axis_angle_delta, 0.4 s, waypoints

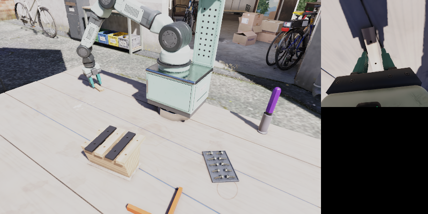R 55 -548 27, -16 4 -99, -95 25 16, 40. Camera 817 419 596, -72 -45 -53, -55 84 2

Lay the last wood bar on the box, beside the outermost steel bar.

position: 0.1 0.1 -0.3; rotation: -0.25 -0.97 0.01 9.1; gripper: 4.4
